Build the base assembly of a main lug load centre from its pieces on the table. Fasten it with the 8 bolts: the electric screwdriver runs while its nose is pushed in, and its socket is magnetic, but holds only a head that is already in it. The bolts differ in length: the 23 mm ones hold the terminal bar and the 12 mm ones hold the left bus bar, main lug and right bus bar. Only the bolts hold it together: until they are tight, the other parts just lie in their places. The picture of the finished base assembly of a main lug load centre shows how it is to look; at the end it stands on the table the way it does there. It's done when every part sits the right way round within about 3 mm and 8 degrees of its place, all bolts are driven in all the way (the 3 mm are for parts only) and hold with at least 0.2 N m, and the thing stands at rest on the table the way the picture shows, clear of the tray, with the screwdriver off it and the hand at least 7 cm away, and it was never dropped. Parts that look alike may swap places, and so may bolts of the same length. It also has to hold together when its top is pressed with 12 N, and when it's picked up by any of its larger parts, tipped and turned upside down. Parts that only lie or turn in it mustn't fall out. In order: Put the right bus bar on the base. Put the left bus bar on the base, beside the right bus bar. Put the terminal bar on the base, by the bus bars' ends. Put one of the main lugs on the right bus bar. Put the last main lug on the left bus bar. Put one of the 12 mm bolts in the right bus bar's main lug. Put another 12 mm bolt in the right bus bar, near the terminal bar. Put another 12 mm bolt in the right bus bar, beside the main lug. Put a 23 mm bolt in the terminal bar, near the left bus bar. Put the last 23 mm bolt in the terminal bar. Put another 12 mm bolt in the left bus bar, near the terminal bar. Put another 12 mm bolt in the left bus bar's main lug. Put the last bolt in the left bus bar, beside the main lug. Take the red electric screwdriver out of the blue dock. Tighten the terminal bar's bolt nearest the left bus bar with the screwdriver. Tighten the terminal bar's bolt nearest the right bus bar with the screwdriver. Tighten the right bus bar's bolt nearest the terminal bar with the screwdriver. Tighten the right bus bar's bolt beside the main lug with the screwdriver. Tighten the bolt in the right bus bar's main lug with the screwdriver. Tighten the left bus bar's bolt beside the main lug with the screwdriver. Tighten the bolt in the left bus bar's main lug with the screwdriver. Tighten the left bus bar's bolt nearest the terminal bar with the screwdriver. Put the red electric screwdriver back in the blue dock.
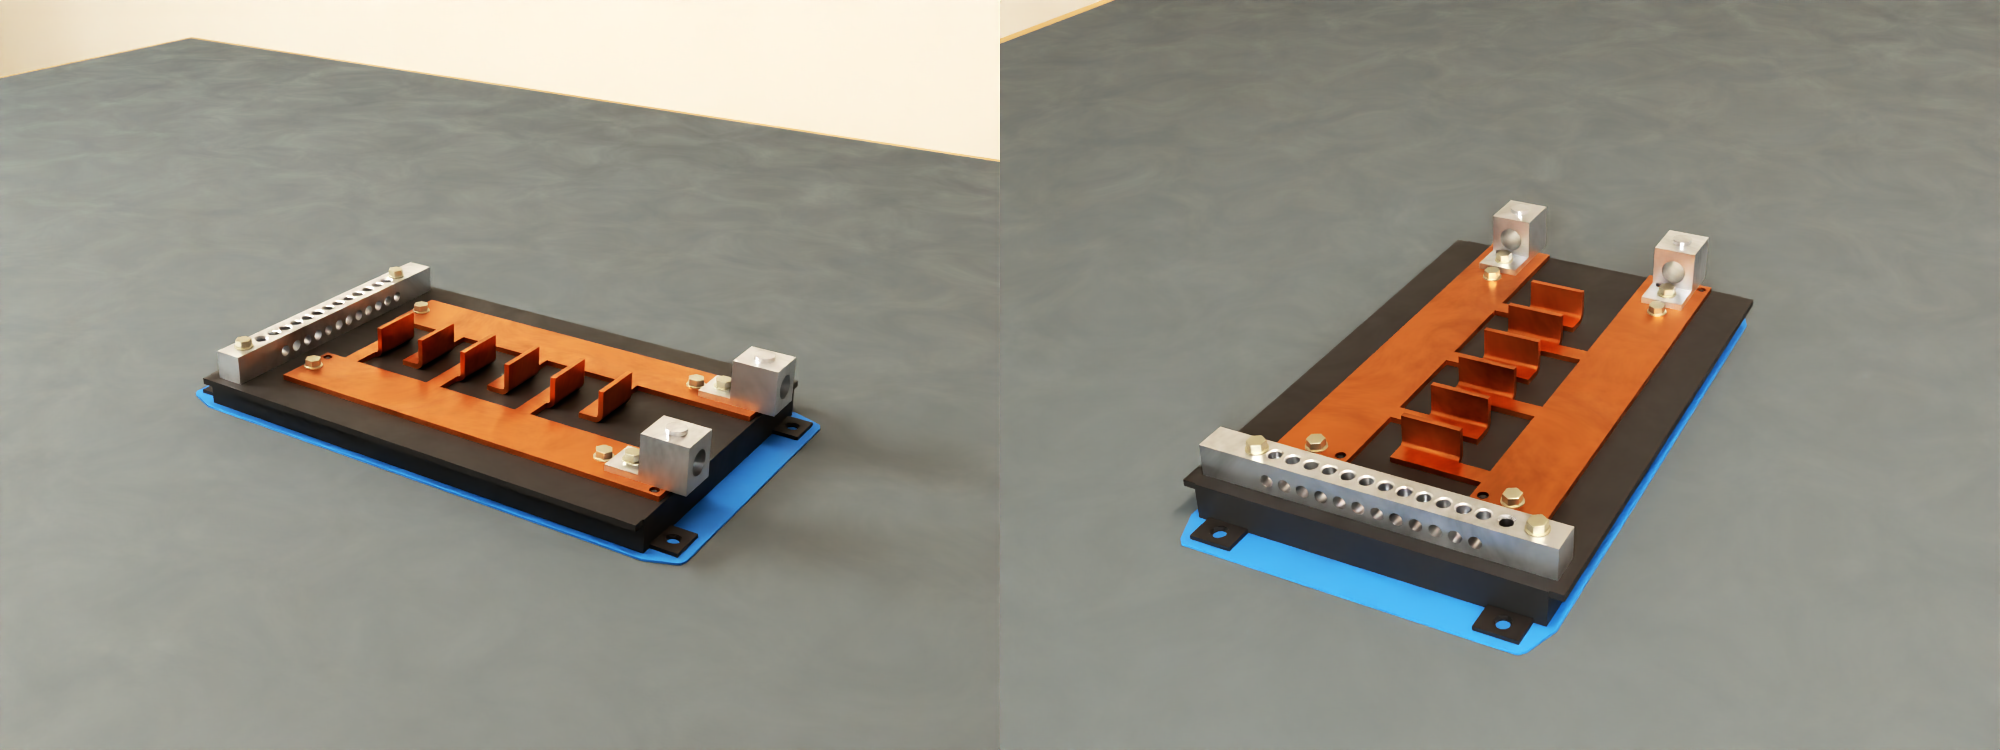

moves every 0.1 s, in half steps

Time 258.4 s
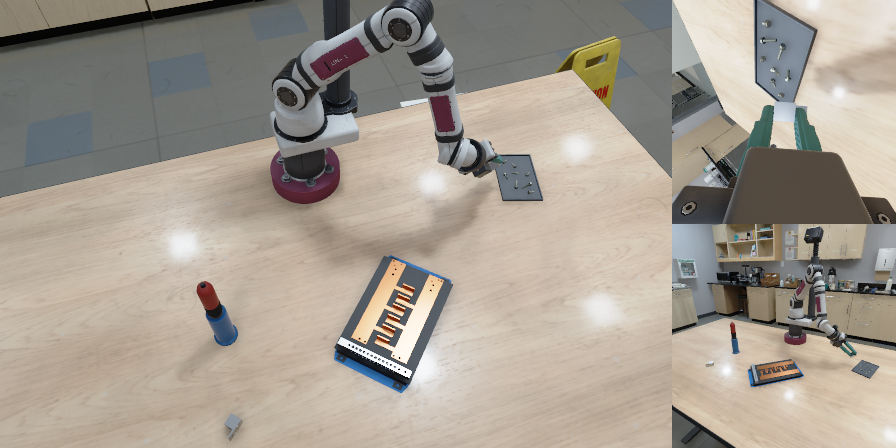C554 R589727455555569548426566490022

R480494398455490482500
R476496397454490486500
R472498400453490488500
R468500405452488492500
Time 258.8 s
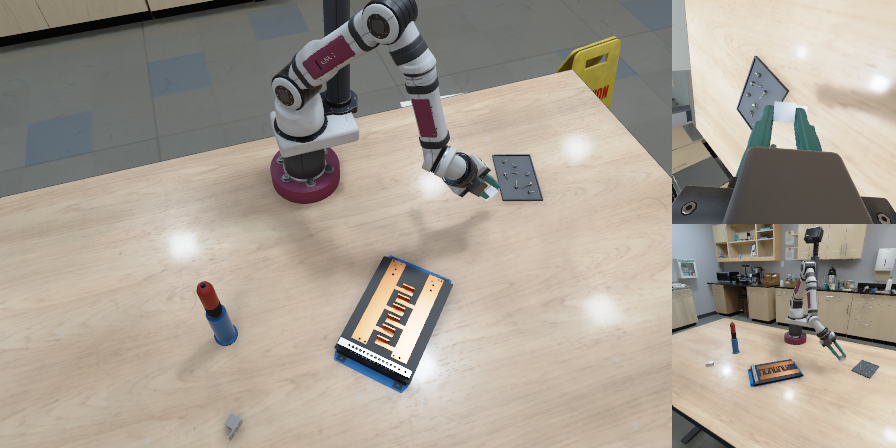C554 R585725436560574531434567466022

R461500408452488496500
R457498409453488498500
R452498412454486503500
R447498415453486507500
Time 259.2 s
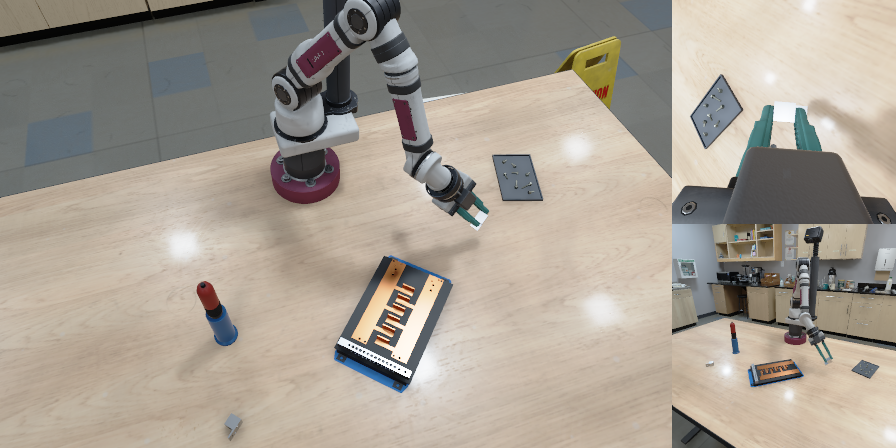C554 R574725414559581509441549436022

R441500415454484509500
R439504416455484513500
R438508420459484516500
R434512428461484517500
